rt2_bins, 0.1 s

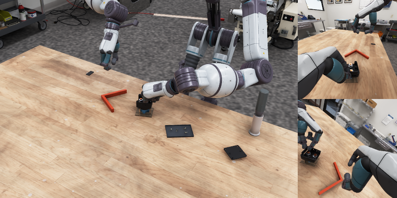R 670 -185 935, 0 0 -100, 98 18 0, 16, tips 24 33 133, 25 84 135, 9 54 93. L 684 46 850, -42 -31 -85, -58 81 -1, 0, tips 21 -48 153, 25 -68 155, 9 -56 79. Base. Camera 1772 676 1699, -71 -42 -56, -52 85 3

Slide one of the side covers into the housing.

0 128 128 128 128 128 128 221 128 128 128 128 128 128 128 128 128 128 128 128 128 128 128 255 128 130 128 128 126 128 128 128 128 128 128 128
